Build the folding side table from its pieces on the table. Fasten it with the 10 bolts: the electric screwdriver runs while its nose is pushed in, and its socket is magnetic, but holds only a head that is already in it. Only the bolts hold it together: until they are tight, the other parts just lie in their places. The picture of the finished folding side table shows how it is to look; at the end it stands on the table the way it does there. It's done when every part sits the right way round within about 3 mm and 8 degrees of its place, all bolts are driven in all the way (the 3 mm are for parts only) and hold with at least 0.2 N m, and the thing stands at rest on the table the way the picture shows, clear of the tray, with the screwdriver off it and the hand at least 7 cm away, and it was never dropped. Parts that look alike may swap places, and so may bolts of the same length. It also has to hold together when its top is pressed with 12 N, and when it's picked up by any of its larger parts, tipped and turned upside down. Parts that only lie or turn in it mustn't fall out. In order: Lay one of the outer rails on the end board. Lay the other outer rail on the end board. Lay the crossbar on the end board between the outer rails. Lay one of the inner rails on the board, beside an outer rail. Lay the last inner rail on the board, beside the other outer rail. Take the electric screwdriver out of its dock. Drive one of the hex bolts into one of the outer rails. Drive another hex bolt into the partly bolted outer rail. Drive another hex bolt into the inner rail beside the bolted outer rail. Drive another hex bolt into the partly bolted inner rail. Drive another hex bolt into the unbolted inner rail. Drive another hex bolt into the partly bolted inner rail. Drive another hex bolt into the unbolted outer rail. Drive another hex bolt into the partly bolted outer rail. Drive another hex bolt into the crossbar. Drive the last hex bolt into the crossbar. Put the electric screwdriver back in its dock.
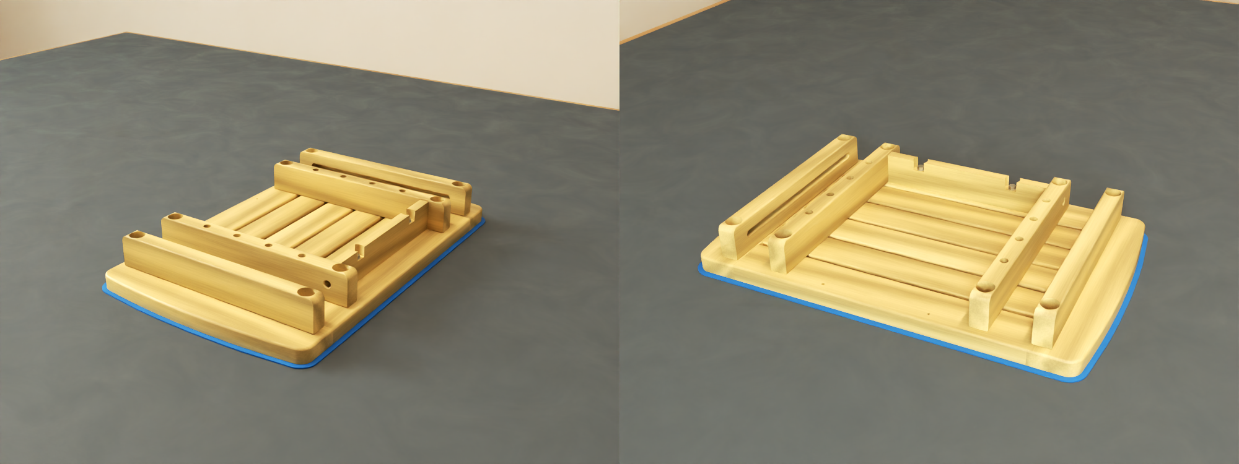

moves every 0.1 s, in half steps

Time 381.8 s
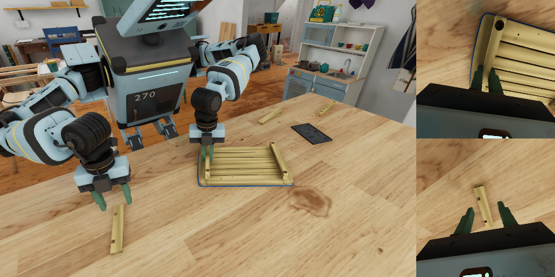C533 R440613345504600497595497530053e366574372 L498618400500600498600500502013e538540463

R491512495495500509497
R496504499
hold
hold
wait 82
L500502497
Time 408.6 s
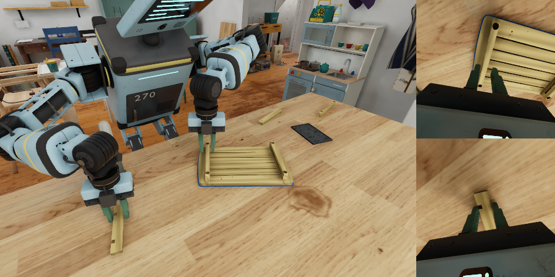C533 R439625345501600495596500530026e366578373 L498608399500600498600500502025e537534464

hold
hold
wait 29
R500496500
R500488500
R500474500
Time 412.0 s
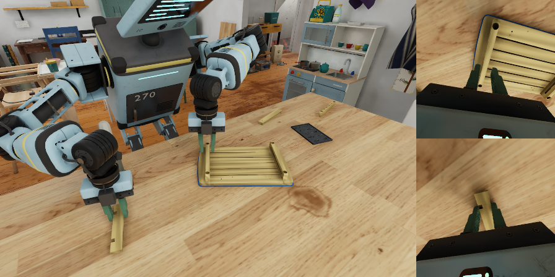C533 R439623345501600495596500530026e366577373 L498608399500600498600500502025e537534464

R499452499
R500434500500498500500
R504418504497496500500
R512416508493492502500e517460491
R523440516486484506500e520456491
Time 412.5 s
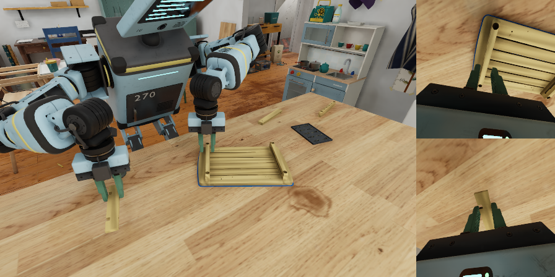C533 R441603346501600491594502534026e368570371 L498607399500600498600500502025e537534464

R533468523479478508500
R539484526475474506500
R540488524476474505500
R540488524476474505500e528478496
R542490526475474506500e528466496
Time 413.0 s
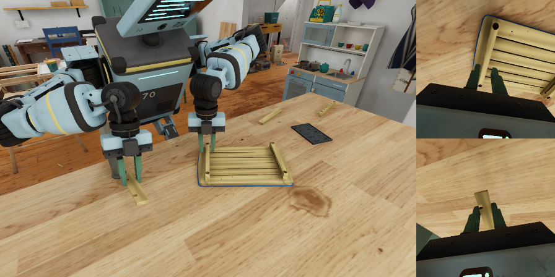C533 R451599353500595468582518554026e375564370 L498607399500600498600500502025e537534464

R542488526475474506500
R539490526475474506500 L500500500
R539490526476472505500 L504492498500504500500
R539490526476472505500 L508482500501508501500
R540490527475474506500 L516472498502514504500
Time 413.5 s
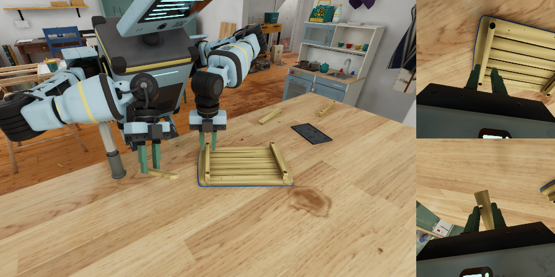C533 R462596360506584447565537566026e385560369 L499605399499600499600501497025e538534464

R543488527475474506500e540474502 L521462498500520506500
R545486529475474506500 L527452498502526507500
R543486530476474505500 L530442498503530508500
R543488530476474505500 L531436499503532508500
R545488529475474506500 L530438501503532508505
